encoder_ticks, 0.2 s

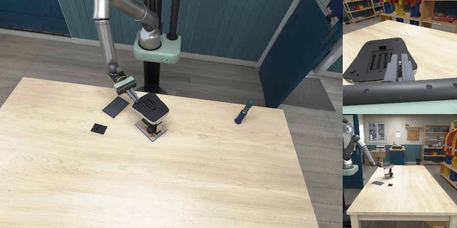R joints 45 45 28 121 104 56 12, 592 -1 988, 70 68 -19, 70 -72 0, 6. Torso joints 547. Base. Camera 1219 150 1788, -57 4 -82, -7 99 9
2559,2555,2362,3428,3233,2683,2179,6,547,0,0,2048

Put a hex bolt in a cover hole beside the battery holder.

2559,2559,2360,3426,3231,2684,2179,0,547,0,0,2048
